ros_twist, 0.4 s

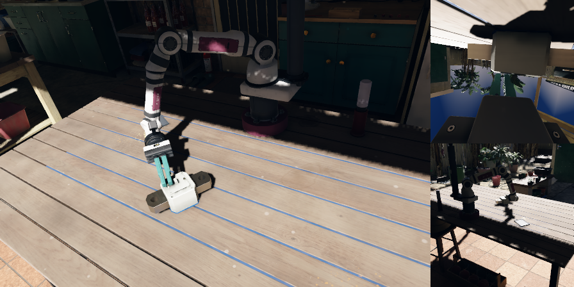R 467 -73 80, 62 75 -20, -77 64 1, 6. Camera 872 454 650, -63 -51 -59, -54 83 -14

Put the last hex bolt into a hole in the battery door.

twist: {linear: {x: 0.001, y: -0.006, z: 0.001}, angular: {x: 0.00, y: 0.00, z: 0.00}}
gripper: {position: 0.003}
